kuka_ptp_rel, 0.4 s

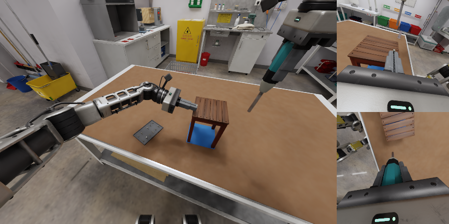R joints 123 56 -94 98 -68 110 -28, 405 -282 399, 0 0 -100, 96 -28 0, 34. L joints 66 17 -77 66 -33 59 -89, 464 -105 225, -29 -94 -18, -96 30 0, 2. Torso joints 412. Base. Head 0 44. Camera 122 0 529, 72 0 -70, 0 -100 0

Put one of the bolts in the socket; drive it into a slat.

R: PTP_REL {A1 -1.01, A2 -10.88, A3 0.13, A4 -4.73, A5 1.85, A6 -3.04, A7 5.71}
R: GRIP(1.1)
L: PTP_REL {A1 -0.14, A2 -0.06, A3 -0.02, A4 -0.12, A5 -0.03, A6 0.02, A7 -0.17}
L: GRIP(0.3)
SET_torso({t1 1.5})
